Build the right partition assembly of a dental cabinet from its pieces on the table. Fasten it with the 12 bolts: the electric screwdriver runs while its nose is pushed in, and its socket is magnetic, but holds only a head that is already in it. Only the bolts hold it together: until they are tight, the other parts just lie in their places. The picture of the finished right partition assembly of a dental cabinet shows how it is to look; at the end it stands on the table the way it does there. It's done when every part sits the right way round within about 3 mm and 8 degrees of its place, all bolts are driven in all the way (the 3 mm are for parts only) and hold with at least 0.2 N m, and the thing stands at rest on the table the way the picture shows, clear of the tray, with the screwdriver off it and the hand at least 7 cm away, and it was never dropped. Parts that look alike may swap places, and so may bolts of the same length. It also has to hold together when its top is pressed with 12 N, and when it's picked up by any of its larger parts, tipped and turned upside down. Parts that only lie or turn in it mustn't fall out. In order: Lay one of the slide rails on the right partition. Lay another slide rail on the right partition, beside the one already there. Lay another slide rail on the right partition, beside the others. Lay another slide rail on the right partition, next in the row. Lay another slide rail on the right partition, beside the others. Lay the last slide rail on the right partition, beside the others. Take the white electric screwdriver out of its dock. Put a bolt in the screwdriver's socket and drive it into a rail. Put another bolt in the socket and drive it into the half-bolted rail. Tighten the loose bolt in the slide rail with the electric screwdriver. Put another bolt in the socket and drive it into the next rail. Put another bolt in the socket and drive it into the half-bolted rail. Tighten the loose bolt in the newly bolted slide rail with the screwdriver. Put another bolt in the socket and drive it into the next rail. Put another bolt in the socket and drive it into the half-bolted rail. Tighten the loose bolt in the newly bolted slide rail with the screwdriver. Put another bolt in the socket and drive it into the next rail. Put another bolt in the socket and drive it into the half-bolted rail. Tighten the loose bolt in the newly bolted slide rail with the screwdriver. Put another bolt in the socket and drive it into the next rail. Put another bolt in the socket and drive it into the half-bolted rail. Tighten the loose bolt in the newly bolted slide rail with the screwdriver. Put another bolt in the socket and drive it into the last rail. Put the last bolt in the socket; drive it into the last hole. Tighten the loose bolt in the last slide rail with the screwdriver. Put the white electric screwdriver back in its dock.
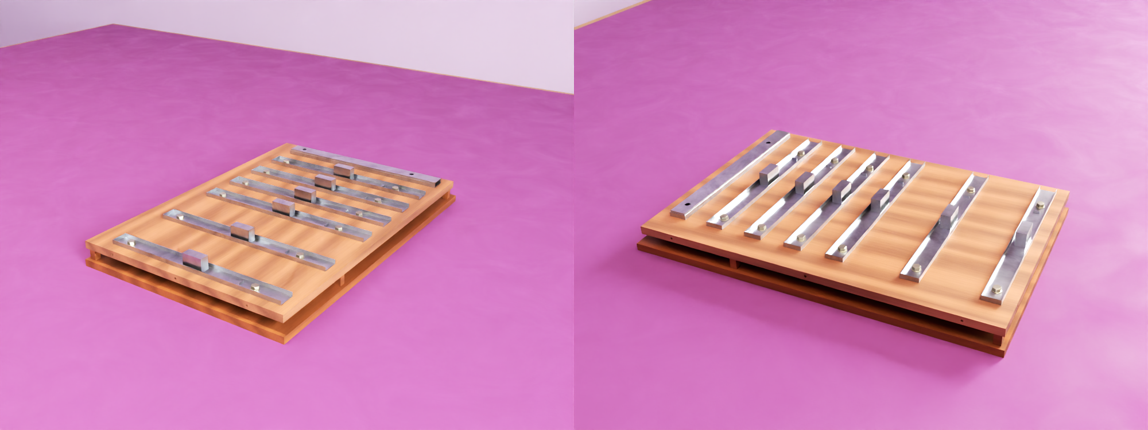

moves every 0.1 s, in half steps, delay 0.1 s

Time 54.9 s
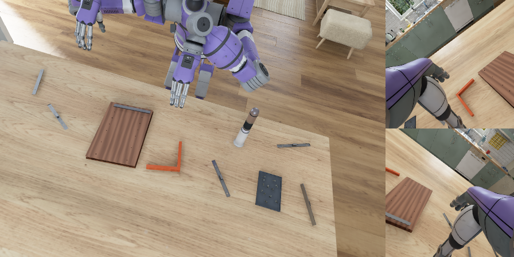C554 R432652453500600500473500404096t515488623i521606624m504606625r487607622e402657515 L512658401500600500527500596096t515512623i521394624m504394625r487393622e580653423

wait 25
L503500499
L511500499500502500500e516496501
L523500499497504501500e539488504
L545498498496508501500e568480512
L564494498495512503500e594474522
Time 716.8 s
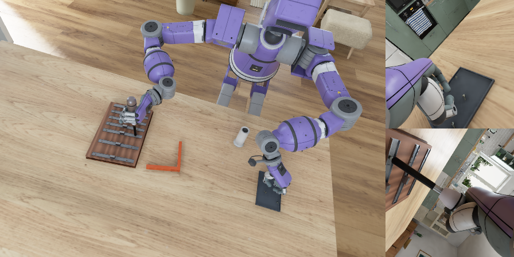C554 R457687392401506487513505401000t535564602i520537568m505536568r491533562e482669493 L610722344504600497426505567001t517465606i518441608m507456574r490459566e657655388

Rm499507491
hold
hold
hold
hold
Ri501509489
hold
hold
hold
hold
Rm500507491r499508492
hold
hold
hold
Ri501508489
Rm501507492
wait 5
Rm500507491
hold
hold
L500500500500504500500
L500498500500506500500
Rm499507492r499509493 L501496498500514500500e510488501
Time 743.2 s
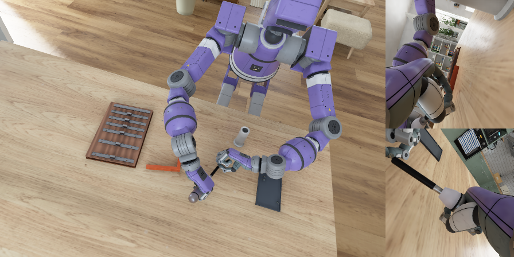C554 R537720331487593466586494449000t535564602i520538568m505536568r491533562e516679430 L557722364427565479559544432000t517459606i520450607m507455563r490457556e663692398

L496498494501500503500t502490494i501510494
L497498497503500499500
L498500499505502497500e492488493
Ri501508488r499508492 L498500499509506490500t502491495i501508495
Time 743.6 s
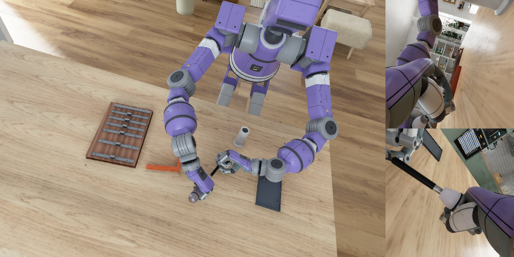C554 R537720331487593467586494449000t535564602i520538568m505536568r491533562e516679430 L556721363427566481558545433000t517459606i520450607m507455563r490457556e661691398

L498500499516510484500i501507495r500500501
L498500499520514479500m500500501
Rm501507492 L499498497520516477500
Ri502508489 L499494496520514477500r500501501
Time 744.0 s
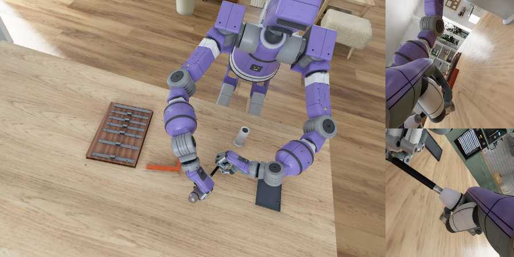C554 R537720331487593466586494449000t535564602i520538568m506536568r491533562e516679430 L556722363437578499558546433000t516459606i519450608m507455564r490457556e652685394

L501492496518512478500
L499492497513508479500
L497496497508504477500
L496498499494492466500
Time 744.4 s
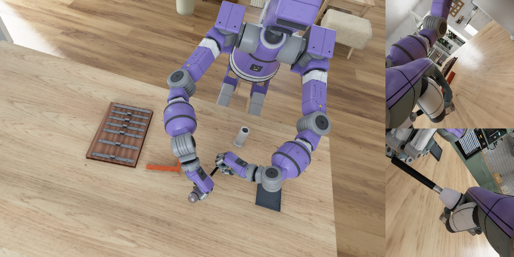C554 R537720331487593466586494449000t535564602i520538568m506536568r491533562e516679430 L557721363448585509561544434000t516459606i519450608m507455564r490458557e643679392

L493498502474478451500e530440480
Rm500507491r499509493 L492498504459468440500t502489493i502510493
Ri501508489 L492498504452464434500r500499499
L491500503452464434500m500500499e444384496
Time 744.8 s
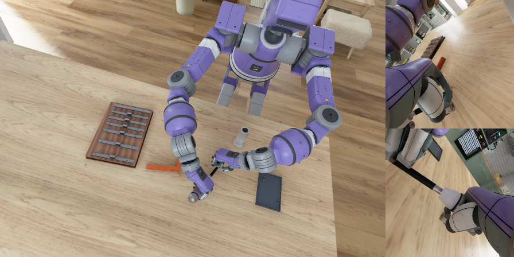C554 R537720331487593466586494449000t535564602i520538568m506536568r491533562e516679430 L557722363490597479583497444000t517459606i520450608m507455564r490458557e645662389

Rm499507492 L491502503452464436500t502489493
L493500502459470446500
L496494501476482469500
L499496497
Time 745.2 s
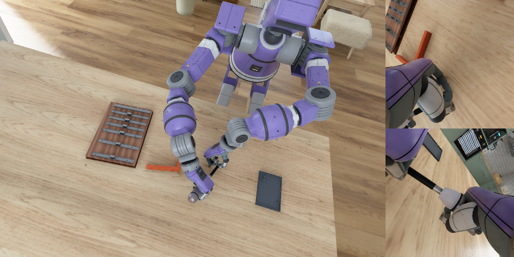C554 R537720331487593467586493449000t535564602i520538568m505536568r491533562e516679430 L557721362531584456583453469000t517459606i520450608m507455563r490457556e629646392

R504498501499500502500 Lt502492495i501506495m500500501
R502498501 Lr500500501
Lt502491495i501507495
Rm500507492 L499502502499502502500
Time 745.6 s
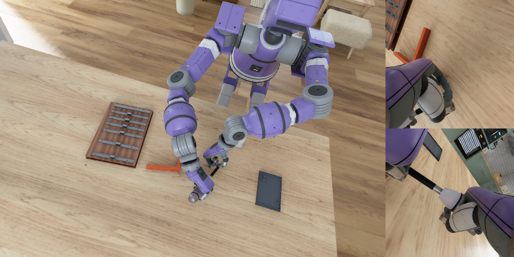C554 R537720331487593466586494449000t535564602i520538568m505536568r491533562e516679430 L558721362532584456582452469000t517459606i520450607m507455564r490457557e628646392

L501502503503504505500t502493496i501506496
R501498503 L503504503506504508500t501495497i500504497r500500499
L503506505t501495498i500504498
L504506508503502503500t501496498i500503498
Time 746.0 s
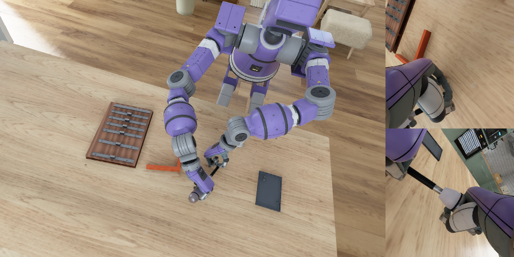C554 R537720331486593466586494449000t535564602i520538568m505536568r491533562e516679430 L558722363528586457584456467000t516459606i519450608m507455564r490457556e631647391

Rm501507492 L505506510504504506500r500500501
L509506511510510516500t502497498i501502498m500500501r500501502e541508490
Re500492500 L514506515519522538500m500501502
L515506513525532557500r500501502
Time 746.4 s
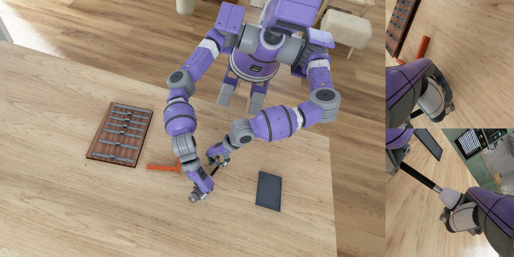C554 R537721331487593466586494449000t535564602i520538568m506536568r491533562e515679430 L559724366512592462585471456000t517458606i520449607m507456565r490458558e640650389

L516504509527536570500t501497498i500503498
L514506502521530564500
Rm500507492 L509502497511516537500
Lr500500499
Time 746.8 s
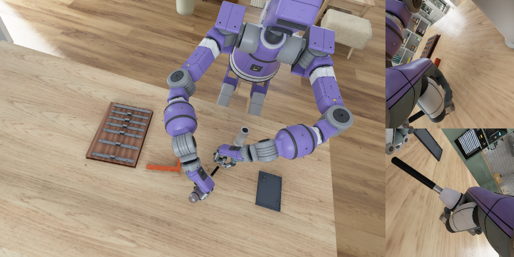C554 R537720331487593466586494449000t535564602i520538568m506536568r491533562e516678430 L560724367468592477578512439000t517459606i519449607m507456566r490458559e658670390

hold
Ri500508489
Rm499507492
hold
Lr500500501
Rr500509492
Ri501508489
hold
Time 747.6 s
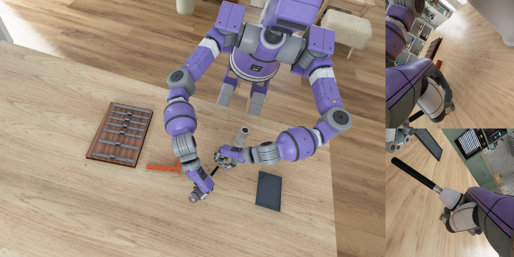C554 R537720331487593466586494449000t535564602i520538568m505536568r491533562e516678430 L560724367467592478578513438000t517459606i519449607m507456566r490458559e658670390

hold
hold
hold
Ri502508489m500507491
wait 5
Rm501507492
hold
Rr499509493
hold
Ri501509489
Rm500507492
hold
Rm499507492
hold
hold
Ri501508489
hold
hold
hold
Rr499508492
hold
Rm500507491
hold
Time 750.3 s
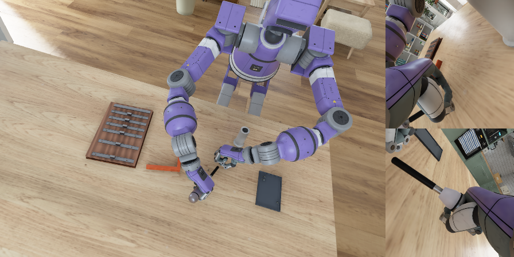C554 R537720331487593466586494449000t535564602i520538568m505536568r491533562e516678430 L560724367467592478578513438000t517459606i519449607m507456566r490458559e658670390

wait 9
Ri500509489r499509493
R499496497
R496492494
R494486492
R490478491i501508489
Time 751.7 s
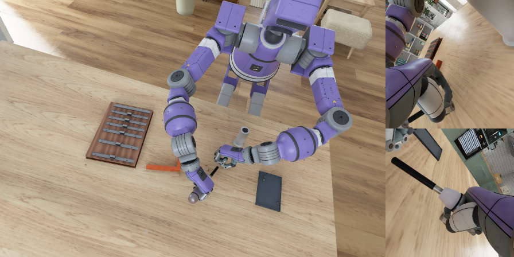C554 R536720330486593466586494449000t535564602i519538568m505536568r490533562e516677429 L560724367467592478578513438000t517459606i519449607m507456566r490458559e658670390

R481470494
R468468500m501507492
R453470508
R443474513i502508489 L498498499500498500500
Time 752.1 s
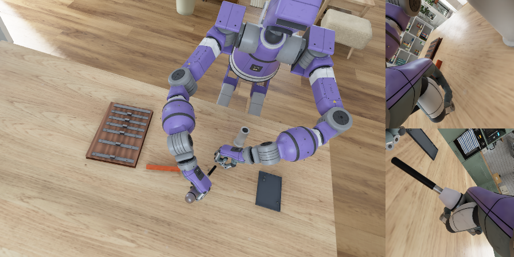C554 R531714330487593466586494449000t535564602i520538568m506536568r490533562e515674429 L560724367467592478578513438000t517459606i519449607m507456566r490458559e658670390

R436476517 L497494497503496499500
R429478519 L490488492506492496500t501497499i500502499m500500501
R428480520 L480482485509482490500t501501500i500498500m500500502r500501503
R428480520m500507492 L471480480513474485500t501505500i499494500m500502504r500501505
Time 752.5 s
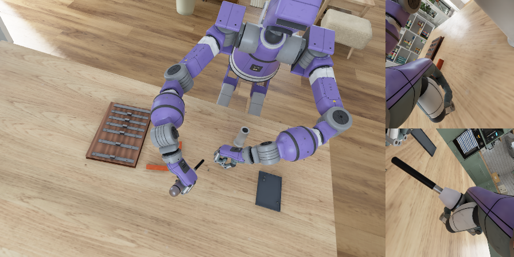C554 R515709334487593466586494449000t535564602i520538568m506536568r491533562e511671431 L558722365472594480582513445000t517458606i519449607m507456567r490458560e655668389

R428480520 L466482474518468483500t501506500i499492500m499500507r500501506e445462494
R430482521 L465488472522464484500r500501505
R430482519 L464496469523462487500
R436484517m499507492 L467506472521466488500m500499502
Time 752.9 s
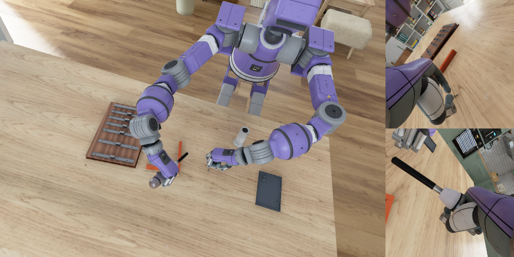C554 R501706338487593466586494449000t535564602i520538568m506536568r491533562e509666431 L551720360486598488594509466000t517464606i518442607m506457573r490460566e642662389

R446486516 L473512474518470489500m500500501
R459488516 L479514480515476492500
R479492512 L487514489509486497500
R489494507i501508489 L494510494505494497500
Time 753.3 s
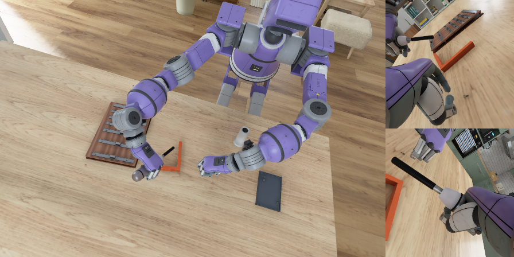C554 R490704341487593466586493449000t535564602i520538568m505536568r490533562e512659428 L546722356494600500599506486001t517465606i518441608m506457574r490460566e632664391

R497496503 L497506497501498498500
Rr500508492
hold
hold
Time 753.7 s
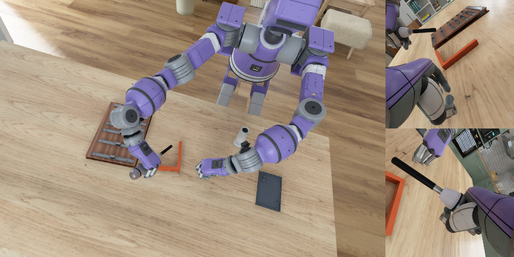C554 R490703341487593466586494449000t535564602i520538568m505536568r491533562e512658428 L546723355495600501599505488001t517465606i518441608m506457574r490460566e631664391

hold
hold
Rm500507492
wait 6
Ri500509489m501507491r499509493
hold
hold
hold
Ri501508489
hold
Rm500507492
hold
hold
hold
Ri502508489
Rm499507491
hold
hold
hold
L501500503
L503502505500502500500
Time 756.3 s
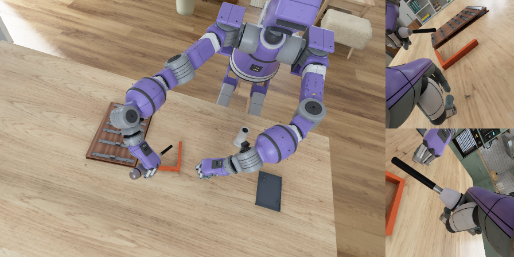C554 R490703341487593466586494449000t535564602i520538568m505536568r491533562e512658428 L546723356495600501599505488001t517465606i518441608m506457574r490460566e631664391

L504504508
Rm500507492 L506506508500504500500
Ri501508489 L506506508
L503506509500504500500
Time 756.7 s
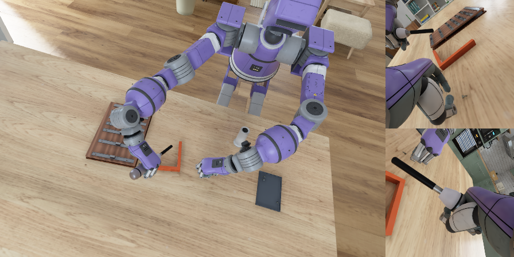C554 R490703341487593466586494449000t535564602i520538568m505536568r491533562e512658428 L547724357495600501599505486001t517465606i518441608m506457574r490460566e633664391

Rr499508492 L505506510
L505504510500504500500
L506504508
L506506508500504500500
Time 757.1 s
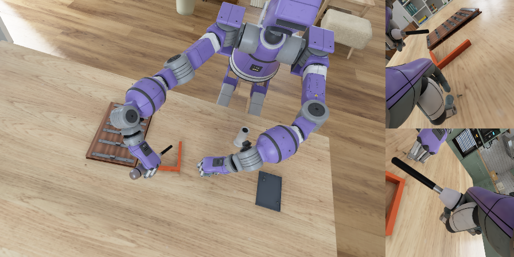C554 R490703341487593466586494449000t535564602i520538568m505536568r491533562e512658428 L548725359495600501599505484001t517465606i518441608m506457574r490460566e634665390

L506506508
L505506510500504500500e507496498
L505506510
L504504508500504500500
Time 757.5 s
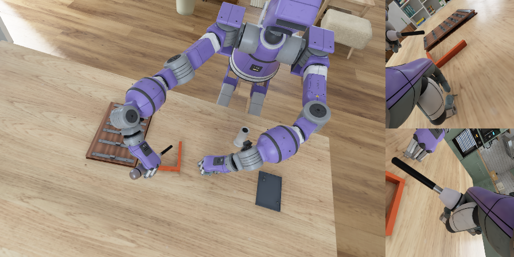C554 R490703341487593466586494449000t535564602i520538568m505536568r491533562e512658429 L549727361495600501598505481001t517465606i518441608m506457574r490460566e636665390

L504504508
Rm501507492 L504506508502502501500
L503506503
hold
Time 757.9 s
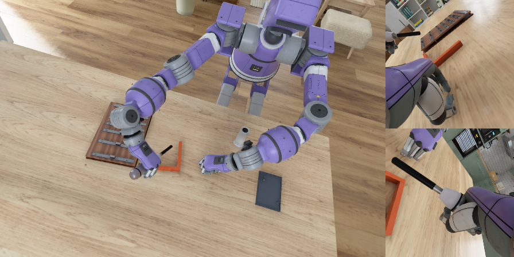C554 R490703341487593466586494449000t535564602i520538568m506536568r491533562e512658429 L550728362495600501598505479001t517465606i518441608m506457574r490460566e637666390

Rr499509493 L500502500
L499504502
Ri500509489m500507492 L499506502
hold
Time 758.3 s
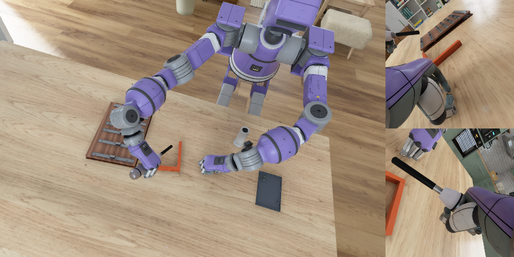C554 R490703341487593466586494449000t535564602i520538568m506536568r491533562e512658429 L549729362495600502598505479001t517465606i518441608m506457574r490460566e637666390

L500504500
L500504500
Rm499507492 L500500500
Ri501508489
Lt500501501
hold
